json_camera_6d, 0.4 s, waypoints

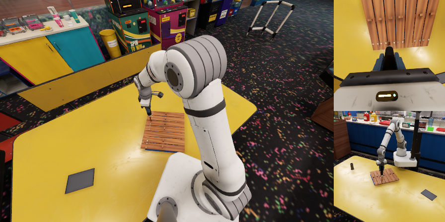R -119 -17 729, -1 58 82, -8 82 -57, 29. Base. Head 22 55. Camera 785, 0 -57 -82
{"arm": {"position": [-0.119, -0.017, 0.729], "rotation": [0.997, 0.067, -0.040, -0.078, 0.815, -0.574], "gripper": 0.029}, "base": [0.000, 0.000, 0.000], "head": [0.391, 0.959]}

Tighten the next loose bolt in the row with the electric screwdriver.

{"arm": {"position": [-0.120, -0.014, 0.710], "rotation": [0.997, 0.067, -0.040, -0.078, 0.817, -0.572], "gripper": 0.000}, "base": [0.000, 0.000, -0.001], "head": [0.390, 0.958]}
